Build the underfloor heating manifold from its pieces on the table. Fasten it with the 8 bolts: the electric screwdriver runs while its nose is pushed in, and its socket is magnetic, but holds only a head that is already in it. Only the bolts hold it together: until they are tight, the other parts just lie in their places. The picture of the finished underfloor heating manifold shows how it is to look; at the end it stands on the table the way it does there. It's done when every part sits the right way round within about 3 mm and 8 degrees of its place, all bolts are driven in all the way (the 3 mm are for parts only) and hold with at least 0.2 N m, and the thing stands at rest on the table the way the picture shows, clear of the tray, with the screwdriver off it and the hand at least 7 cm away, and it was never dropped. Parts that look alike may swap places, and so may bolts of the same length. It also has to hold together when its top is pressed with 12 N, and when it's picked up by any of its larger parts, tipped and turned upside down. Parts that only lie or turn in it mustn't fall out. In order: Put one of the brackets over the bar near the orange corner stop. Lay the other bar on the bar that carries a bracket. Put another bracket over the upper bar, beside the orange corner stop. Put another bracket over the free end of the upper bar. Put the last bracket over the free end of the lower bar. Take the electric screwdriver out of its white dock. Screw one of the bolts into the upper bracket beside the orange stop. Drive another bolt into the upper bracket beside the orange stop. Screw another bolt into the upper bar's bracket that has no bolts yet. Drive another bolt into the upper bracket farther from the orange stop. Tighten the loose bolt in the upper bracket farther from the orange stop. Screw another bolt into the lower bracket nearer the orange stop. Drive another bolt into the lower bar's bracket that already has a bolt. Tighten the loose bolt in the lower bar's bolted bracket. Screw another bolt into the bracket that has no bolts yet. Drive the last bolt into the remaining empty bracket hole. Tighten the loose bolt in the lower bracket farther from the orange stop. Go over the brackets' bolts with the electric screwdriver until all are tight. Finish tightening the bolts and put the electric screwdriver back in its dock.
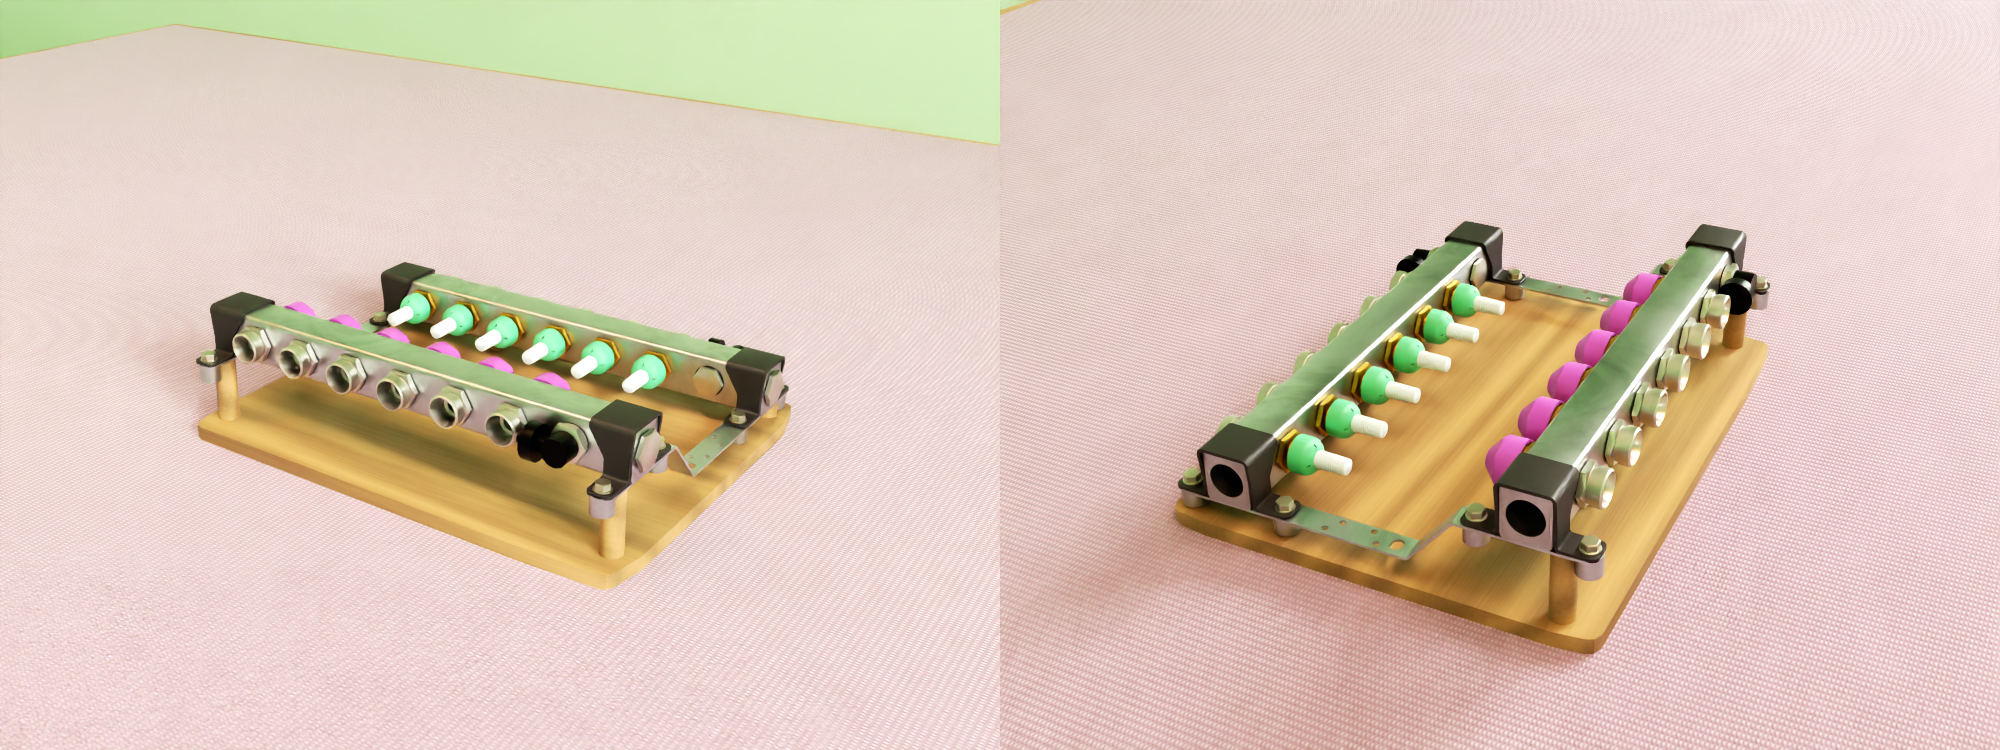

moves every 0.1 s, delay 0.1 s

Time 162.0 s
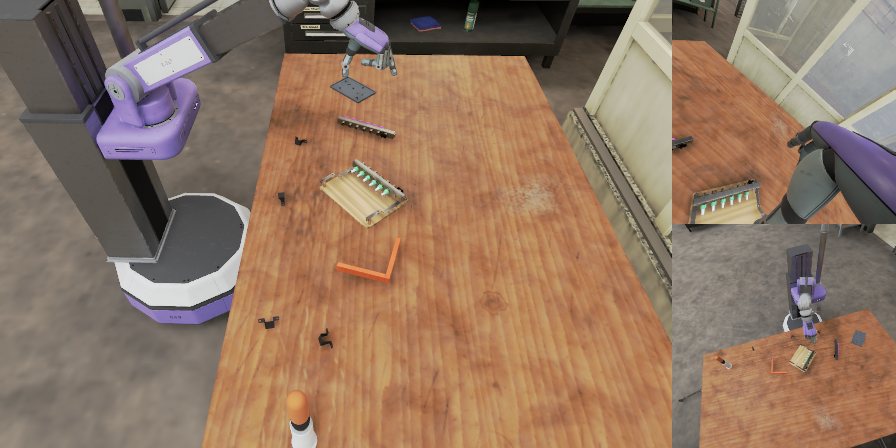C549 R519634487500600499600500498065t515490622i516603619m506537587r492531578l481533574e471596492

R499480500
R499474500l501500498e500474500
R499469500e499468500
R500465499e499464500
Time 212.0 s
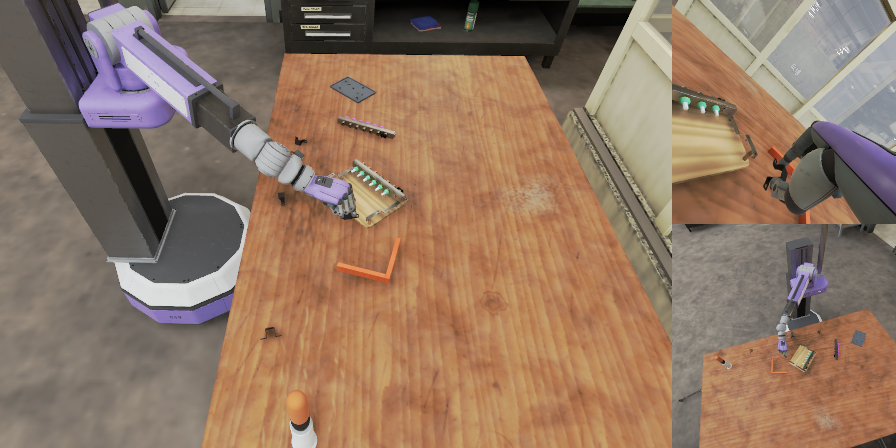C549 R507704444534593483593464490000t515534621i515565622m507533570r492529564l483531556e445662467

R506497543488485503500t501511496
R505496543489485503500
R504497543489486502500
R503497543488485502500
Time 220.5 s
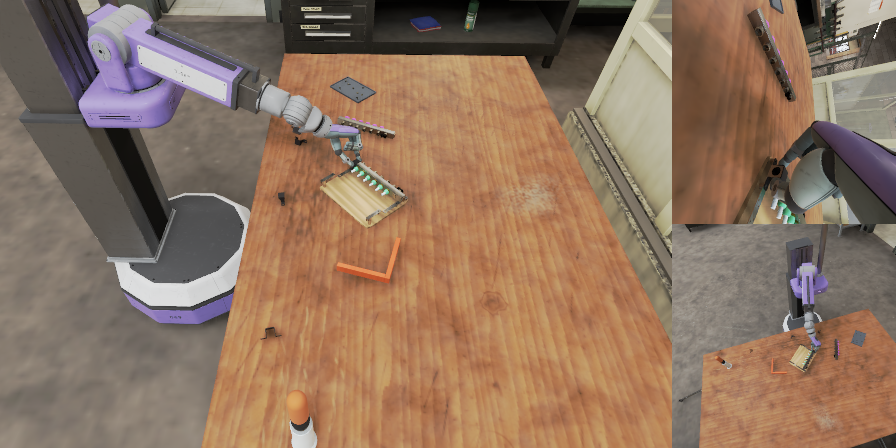C549 R512715502541580456576497565000t515534622i515564622m507533570r492529564l483531556e450667511

hold
hold
hold
hold
hold
hold
hold
hold
hold
hold
hold
hold
hold
hold
hold
Rt503512496
hold
hold
hold
Rt502512496
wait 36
Rt503512496
hold
hold
hold
hold
Rt502512496
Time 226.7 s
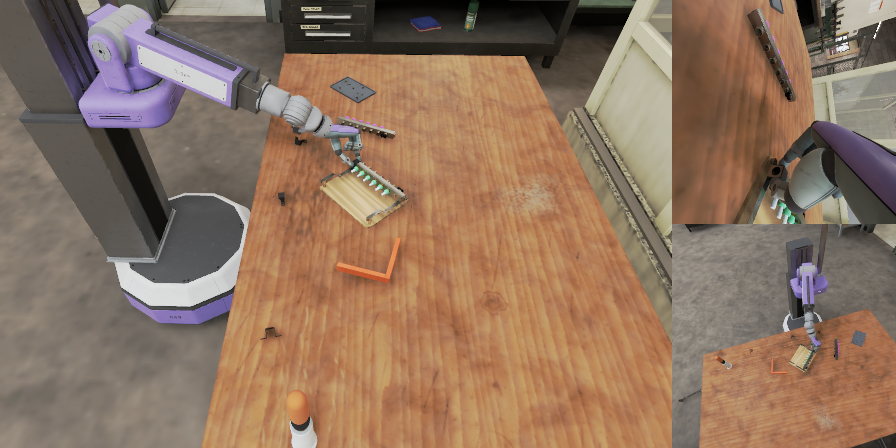C549 R512715502541580456576497565000t515533622i515565622m507533570r492529564l483531556e450666511

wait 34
Rt501510497i501490498
Rt500504499i500496499
Rt500499500i500501500r500500499
R500499500r500500501
Rt500499500r499500500
Rt500499500i500501500r500500499
Rt500497500i500503500r500500499
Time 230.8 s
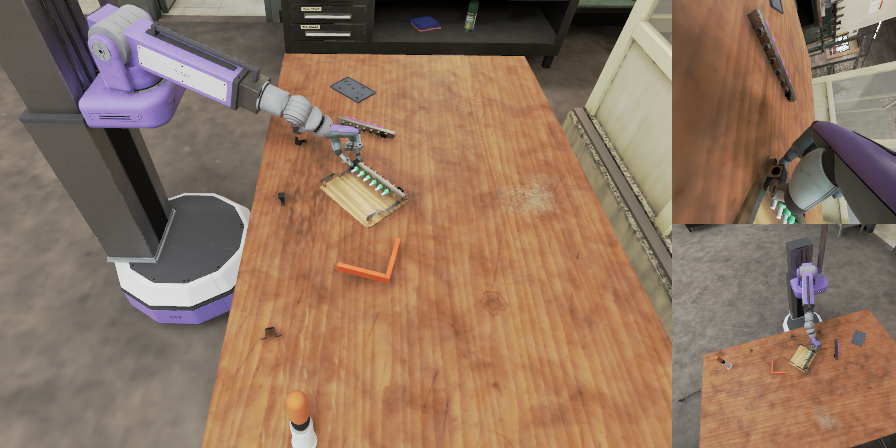C549 R512715502541580456576497565003t515532622i515566623m507533570r492529564l483531557e450666511

R499496499t501496500i500504500
R498491499m500500503r500500502l500500502
R499483499t500495500i500503500m500502505r499501507l500499505
R499477500m500502508r499501505l500500509
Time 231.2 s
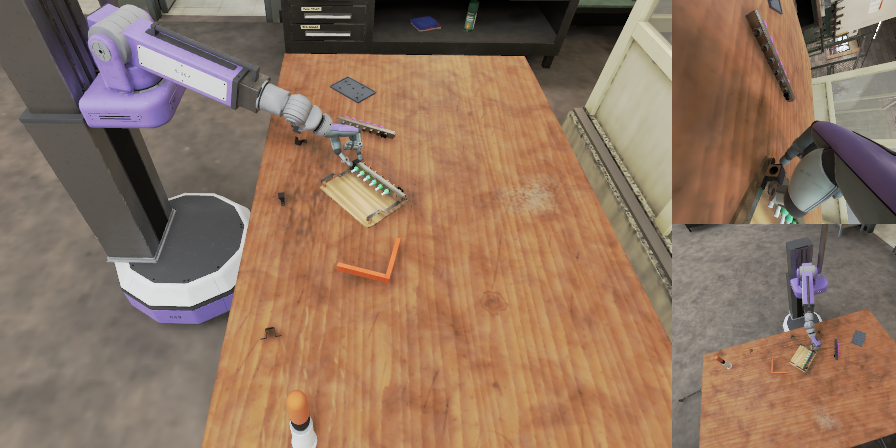C549 R512713502541580456576497565009t516528622i515570623m507533571r492529565l483531557e449664511

R500478500i499500501m499502511l500500506
R499484500m500501507r500501503
R500492499m500501504r500501503l500500505
Rm500501503r500501503
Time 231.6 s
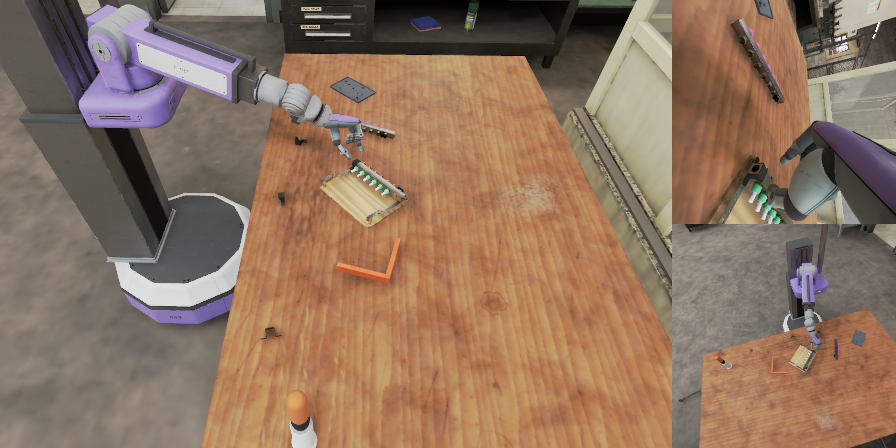C549 R512705502541580456576497565013t515525622i515571623m507535582r492530572l482531564e449658511

Rr500501503
Rm500501503r500501503l500501502
Rm500501502l500501502
Rm500501502
Rt500499500i500502500r500500501
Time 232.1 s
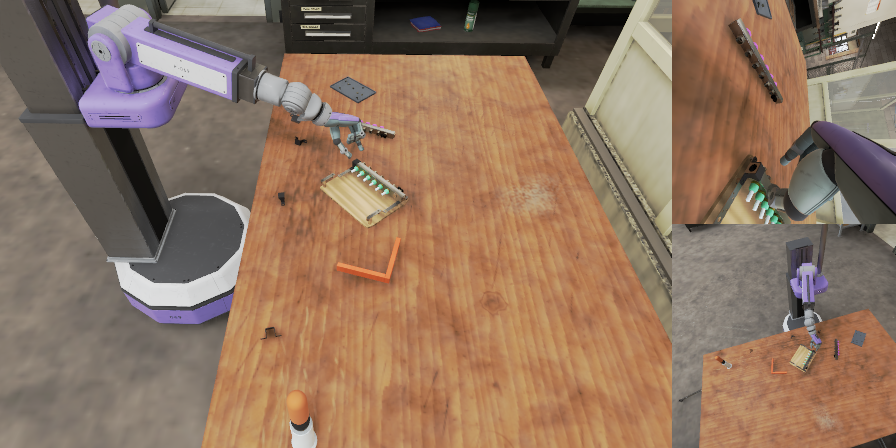C549 R512705502541580456576497565014t515525622i515570623m507537586r492532577l482531569e449658511

Rt500492501i500510500
Rt499480502i500522499
Rt500473501i501528496l500501501
Rt500475499i501523495
Rt501483498l500501501
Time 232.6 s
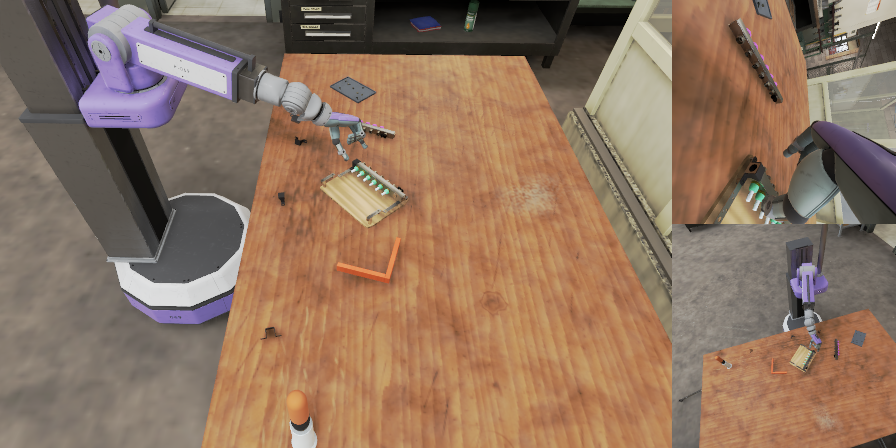C549 R512705502541580456576497565054t515499624i515598620m507537586r492532578l482532570e449658511

Rt500491498
hold
hold
hold
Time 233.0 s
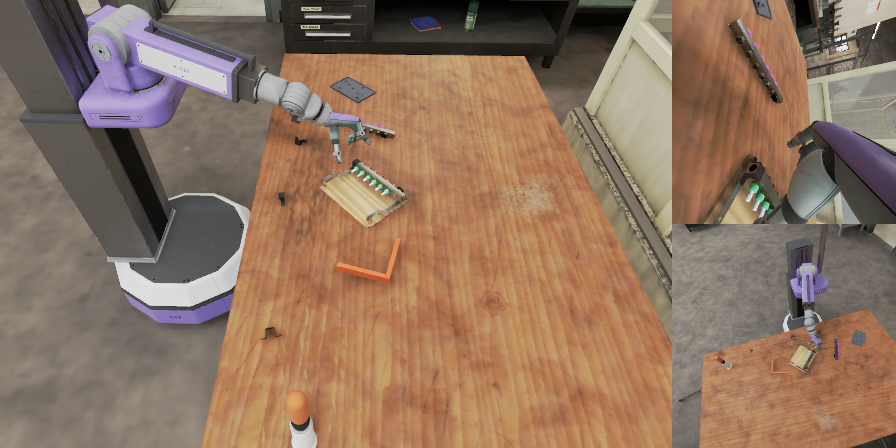C549 R512705502541580456576497565065t515490622i515603619m507537586r492532578l482532570e449658511

R499498500
R499494500
R500489501t500502500i500498501
R501484504501499501500t500505501i500496501m500499500
R501482507501498502500t500514502i500489503m500498497r500499497l501500498
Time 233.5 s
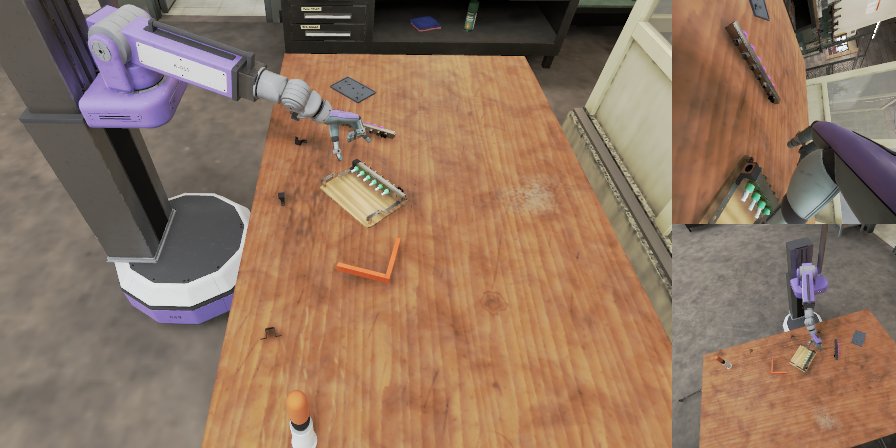C549 R512701503540581457576497566062t515492622i515601619m507537586r492532578l482532570e449655511

R503489512503497504500t501528502i501475504m500498496r500499496l501499496
R505498515504496505500t501535497i501468502m500498496r500499496l502499496
R505503517504495506500t502535493i502466499m500498496r500499496l502499496
R505504518504495506500t501520494i501480498m500498496r500499496l502500496
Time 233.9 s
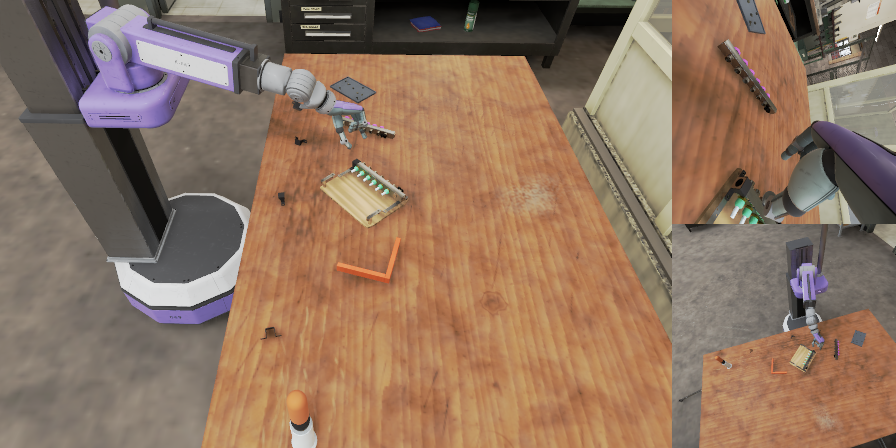C549 R514700509537585462572500569009t516528621i517568623m507534582r492531574l483531566e454652513

R505504520505495506500t501512495i501486497m500499496r500499496l501499496
R505505522506495507500t500499500i500498500m500499496r500499496l501499496
R506505526507493508500t501507497i501490496m500499496r500499496l500499496
R508505530507492510500t501504498i501494498m500499496r500499496l501500496
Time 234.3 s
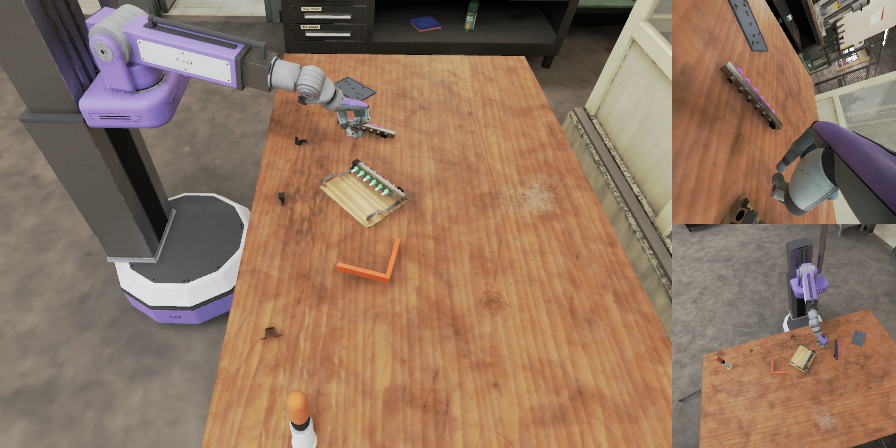C549 R516702519530591471566501575000t517537617i517556620m507532577r492529569l484530560e460651515

R511507535508491511500t501481495i498525498m500503509r499501504l499502509
R512509537509490512500t500484488i499519487m500503509r499501506
R511510540510490513500t499484490i499517486m500502506
R511510541510490513500t499491494i500508488m499502504r500501503l499501505
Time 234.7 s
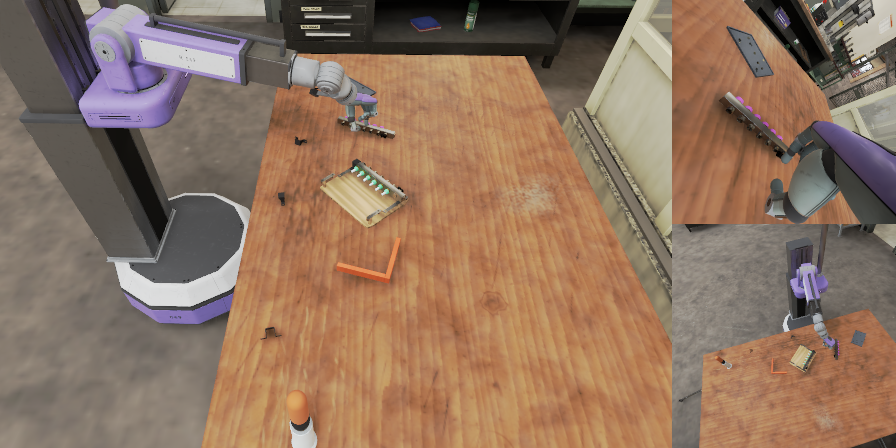C549 R520707537515598487554503584015t517523606i517573608m507535584r491530575l482531568e474652521

R510510541510490513500t499492500i499508495r500501503
R509512538510490512500
R506517527508493509500i500502499m500501501
R504521515505496505500l501501501
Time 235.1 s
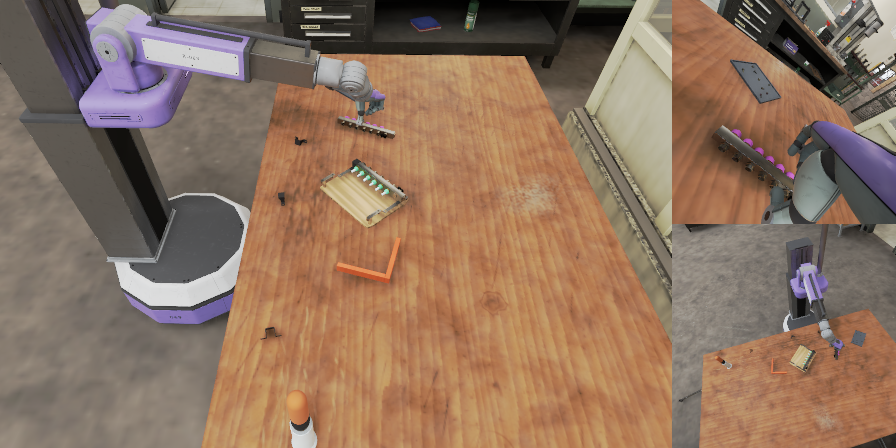C549 R523712550502600498544501590026t516517607i516579605m506536586r491531578l481532570e488657526

R502519506
R500513501
R499506499
R499501499
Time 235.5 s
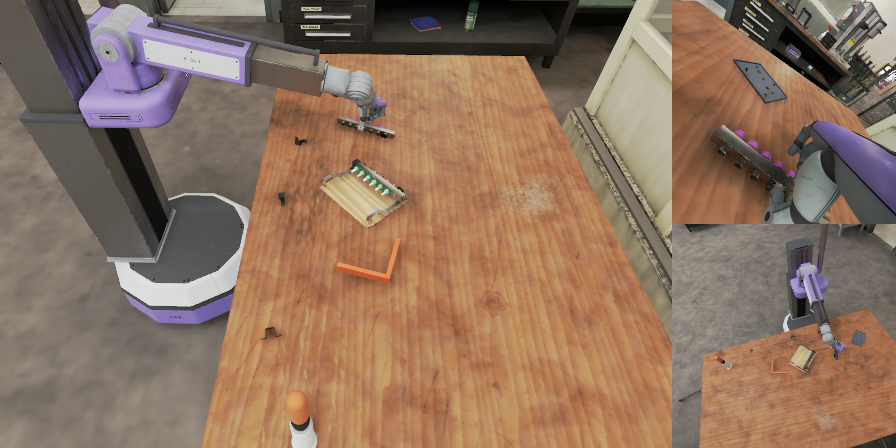C549 R523718551500600500543500590026t516517607i516579605m506536587r491531578l482532570e490663527

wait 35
R499500500
R499502500
R499504500
R499505500
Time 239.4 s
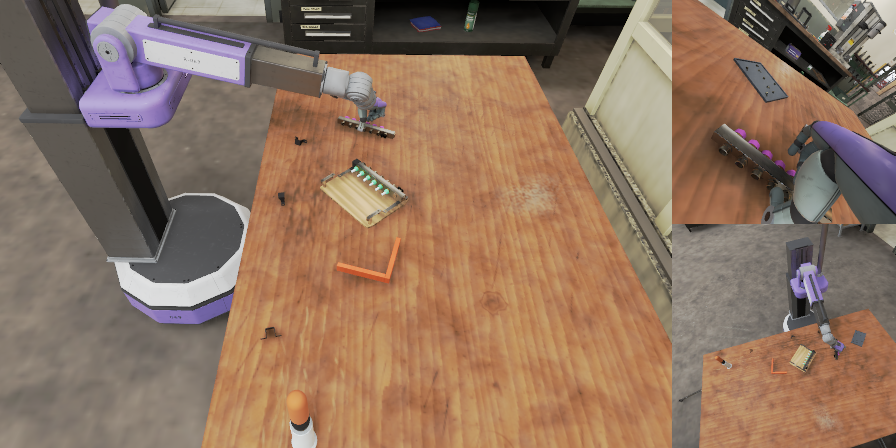C549 R523719552500600500543500590026t516517607i516579605m506536587r491531578l482532570e490664527

R499505500
R499505500
R499505500
R499505500
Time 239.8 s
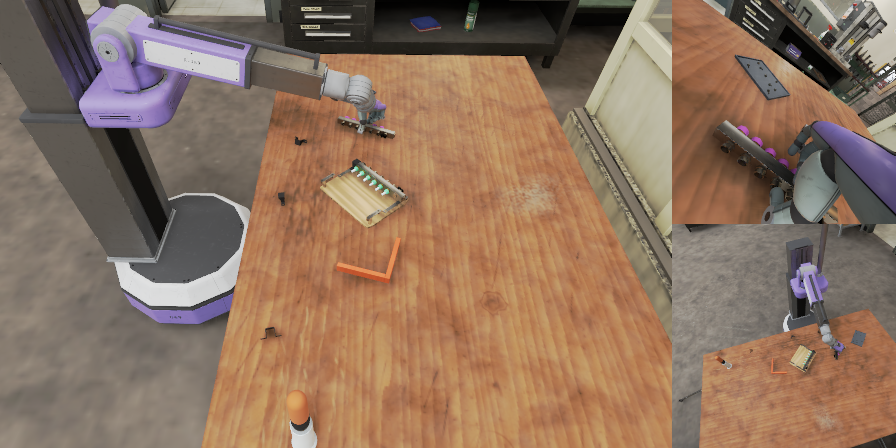C549 R523721552500600500543500590026t516517607i516579605m506536587r491531579l482532570e490666527

R499504500
R499504499
R499504499
R499504499
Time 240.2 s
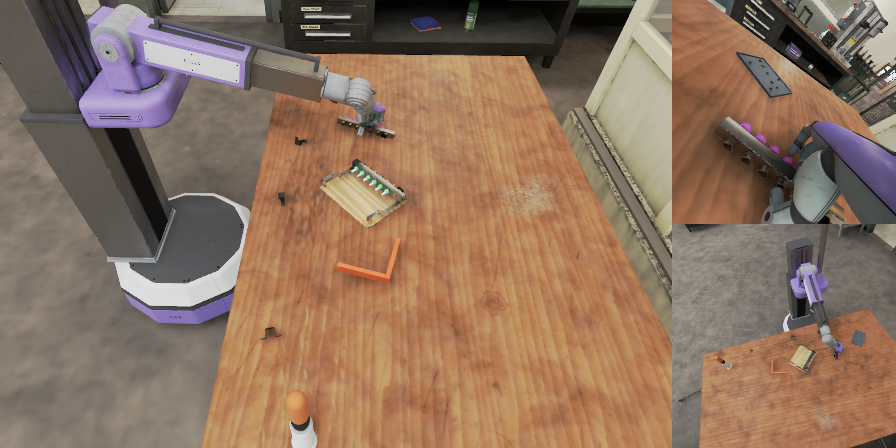C549 R523724552500600500543500590026t516517607i516579605m506536587r491531579l482532570e490668527

R499503500
R499499499
hold
R500499499m500500501
R500499500
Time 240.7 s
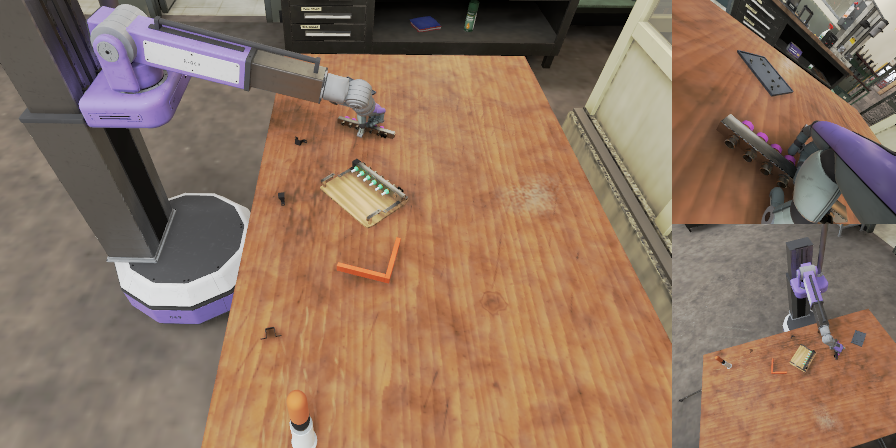C549 R523724552500600500543500590026t516517607i516579605m506536587r491531579l482532570e490668527

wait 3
Rt500502499i500498500
Rt500505498i500495500
hold
Rt501504498i501495500
Rt501504499i501495500
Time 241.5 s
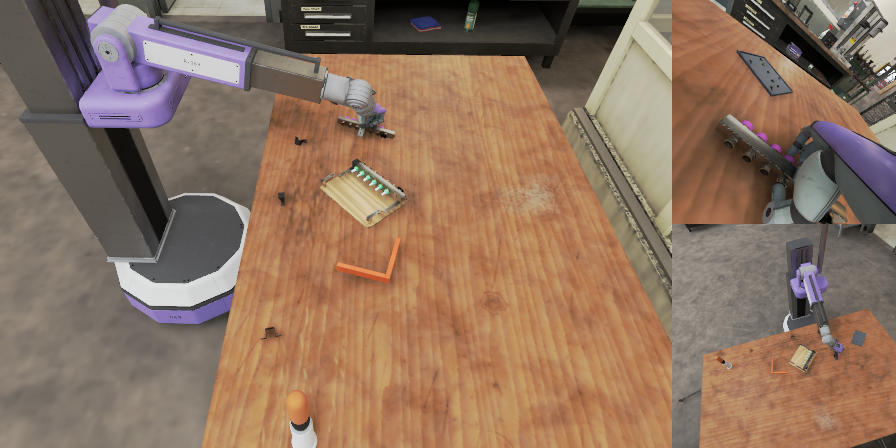C549 R523724552500600500543500590019t517522605i517574605m506536587r491531579l482532570e490668527

Rt501500500i500499500
Rt500505499i500495498m500499498r500500498l500500499
Rt501511497i502489495m500498496r500499496l501499496
Rt501516495i503484493
Ri503485494m500498496r500499496l502499496
Rt501516494i502485494m501498496r500499496l502500496
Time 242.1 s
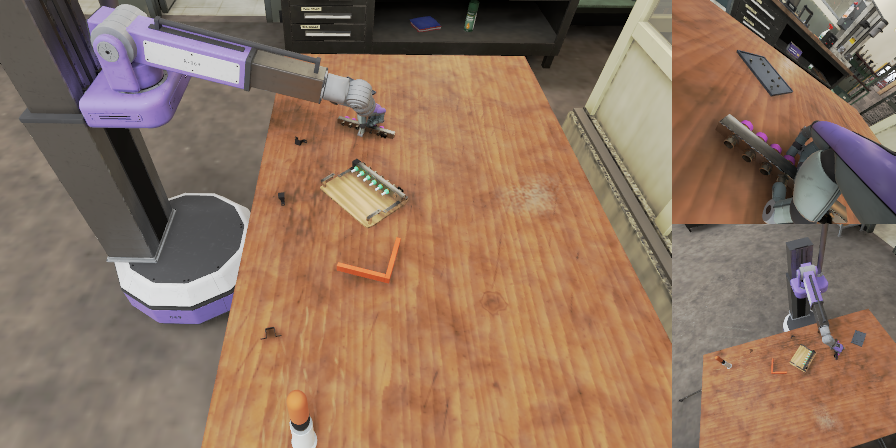C549 R523724552500600500543500590016t517522605i517572604m506534583r491531575l482531567e490668527

Rm501499496r500499496l502500496
Rm500499496r500499496l501499496
Rm500499496r500499496l500499496
Rm500499496r500499496l500499496
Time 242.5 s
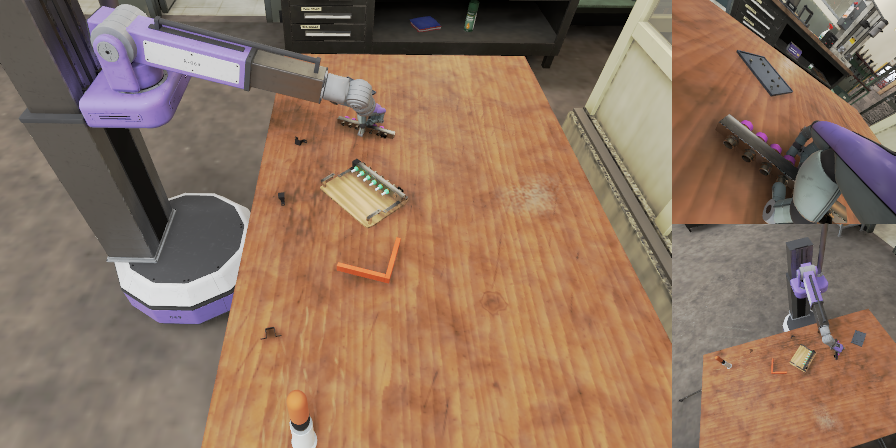C549 R523724552500600500543500590015t517523605i517572604m507533578r492529571l484531561e490668527

Rm500499496r500499496
Rm500499496r500499496l500501498
Rm500500497r500500496
Rm500500497l500501499
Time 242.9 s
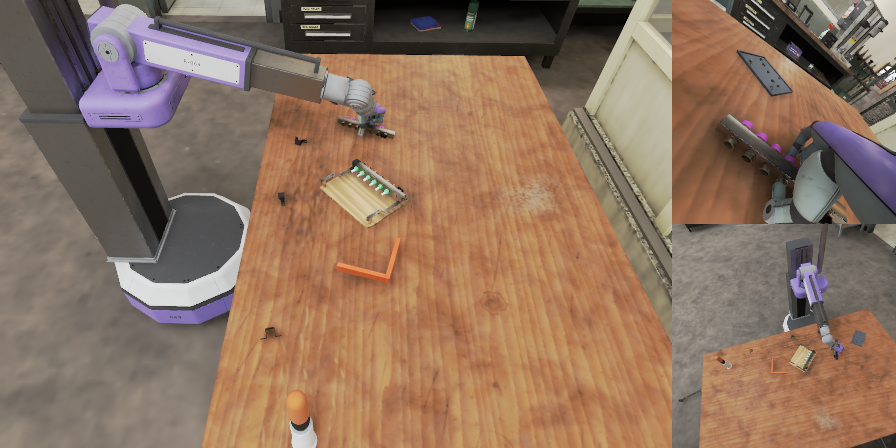C549 R523724552500600500543500590015t517523605i517572604m507532572r492528565l483531557e490668527

Rr500500497
Rm500501498r500500497
hold
Rr500501498
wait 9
Ri503486495
hold
hold
hold
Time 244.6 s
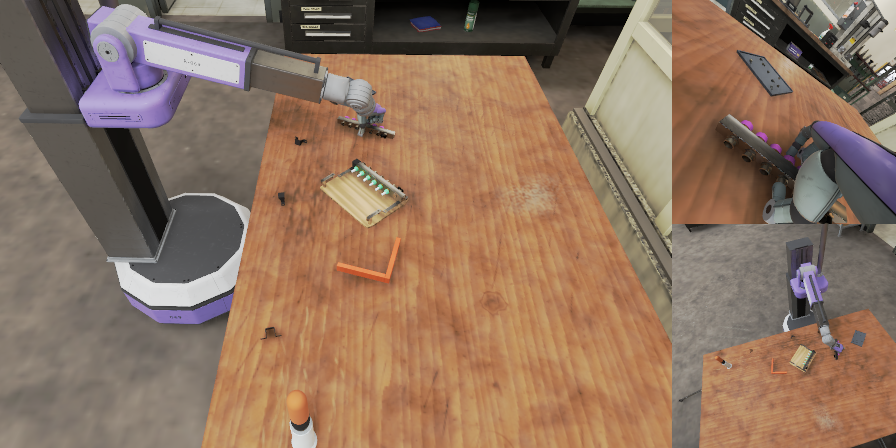C549 R523724552500600500543500590015t517523605i518573605m507533570r492529564l483531556e490668527

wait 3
R499498500
R499495500
R499488499t501516493
R500477499i501485494
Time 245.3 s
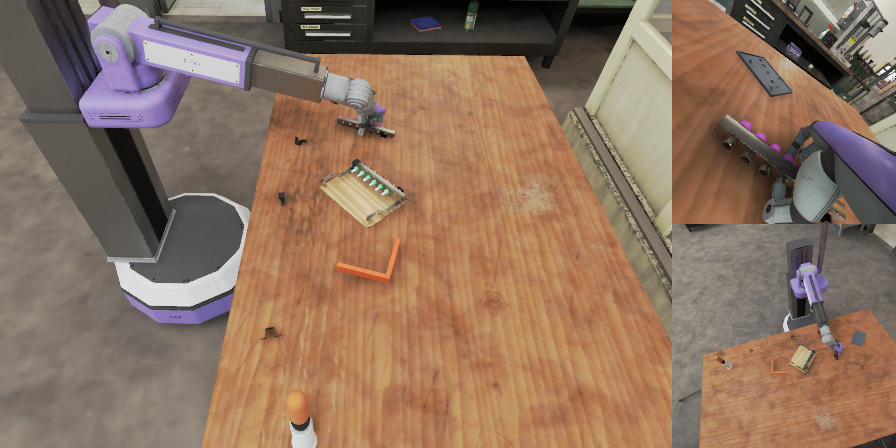C549 R523722552500600500543500590015t517523605i518573605m507533570r492529564l483531556e490667527

R499467500
R499464500
R499466500
R499474500
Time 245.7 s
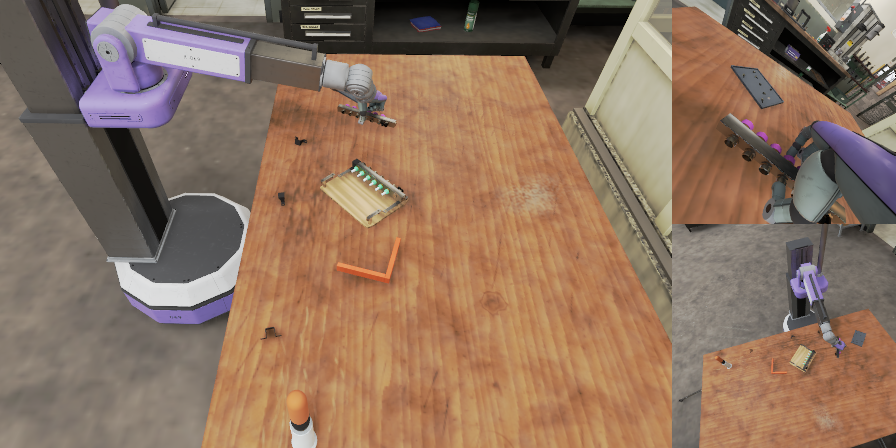C549 R523709552501600500543500590015t517523605i517573605m507533570r492529564l483531556e490656527

R500483500
R500491499
hold
hold
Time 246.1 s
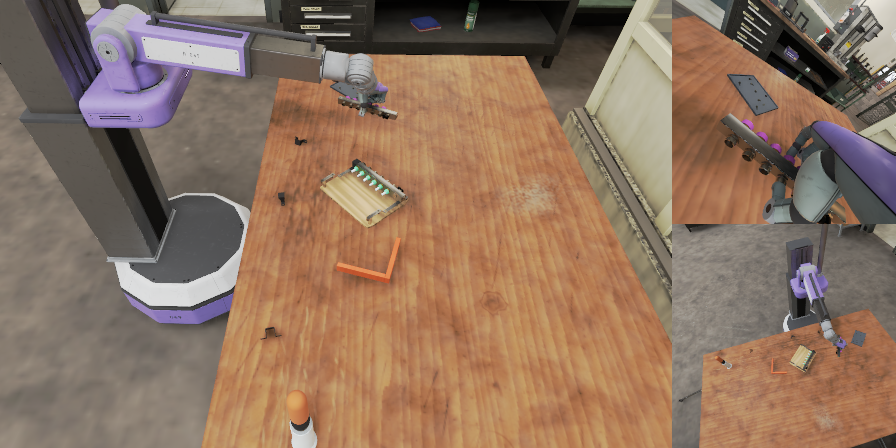C549 R523705552500600500543500590015t517523605i517573605m507533570r492529564l483531556e490652527

hold
R499498500
hold
hold
hold
hold
hold
hold
hold
hold
Rt500516492
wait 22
Ri503485494
hold
hold
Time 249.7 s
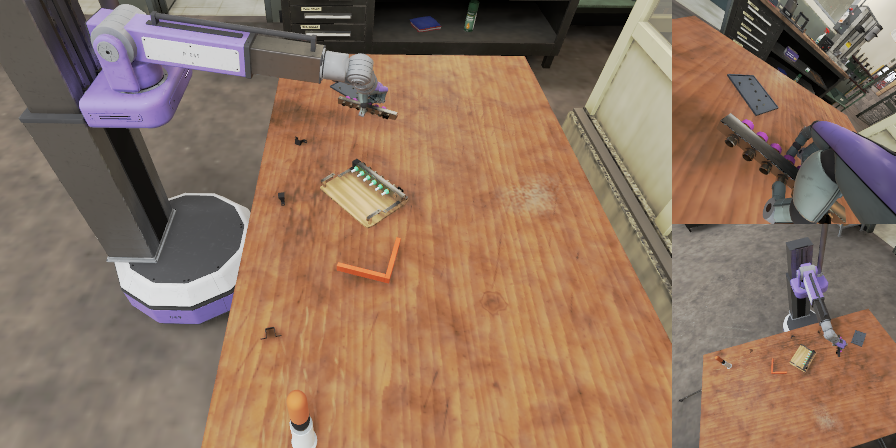C549 R523705552500600500543500590015t517523605i517573605m507533570r492529564l483531556e490652527

Rt499515492 B500497500
B498491500
B497482500
B495472500
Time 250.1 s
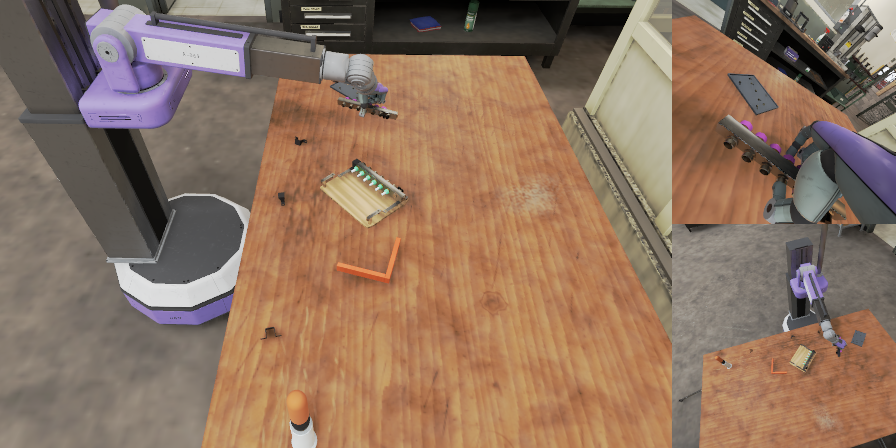C549 R523705548500600500543500590014t516524605i518573605m507533570r492529564l483531556e489652523

B494463501
Rt501515492 B492455501
B491448501
B490442500
